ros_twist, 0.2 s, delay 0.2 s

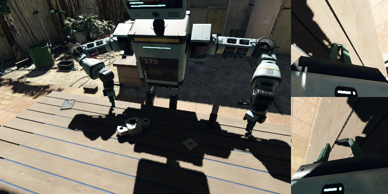R 310 -285 41, 0 1 -100, 75 66 1, 60. L 342 568 33, 1 0 -100, -69 72 -1, 12. Base. Camera 1108 221 690, -79 -26 -55, -28 96 -4

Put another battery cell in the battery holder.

right_twist: {linear: {x: 0.000, y: 0.000, z: 0.000}, angular: {x: 0.00, y: 0.00, z: 0.00}}
right_gripper: {position: 0.060}
left_twist: {linear: {x: -0.001, y: 0.002, z: -0.016}, angular: {x: 0.00, y: 0.00, z: 0.00}}
left_gripper: {position: 0.012}
cmd_vel: {linear: {x: 0.000, y: 0.000}, angular: {z: 0.00}}
